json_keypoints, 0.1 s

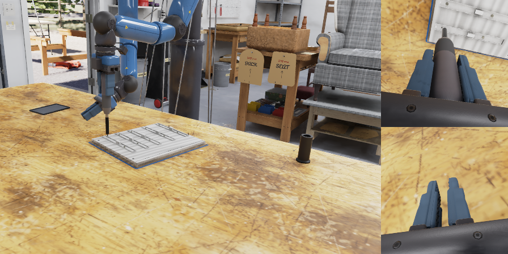R 496 -54 802, 81 -29 -51, -34 -94 0, 14. L 575 149 952, 0 -1 -100, 15 99 0, 31. Base. Camera 1426 1058 1244, -79 -52 -32, -56 83 5
{"right": {"points": [398.4, -19.1, 862.6, 501.6, -38.1, 801.8, 489.9, -70.3, 801.7]}, "left": {"points": [574.6, 149.8, 1071.8, 578.6, 174.5, 951.7, 570.9, 123.8, 952.0]}, "base": [0.0, 0.0, 0.000]}

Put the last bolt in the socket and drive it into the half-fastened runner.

{"right": {"points": [398.2, -19.2, 862.7, 501.4, -38.2, 801.9, 489.7, -70.5, 801.9]}, "left": {"points": [572.9, 144.0, 1067.5, 574.6, 153.3, 947.4, 571.6, 133.5, 947.5]}, "base": [0.0, -0.1, 0.000]}
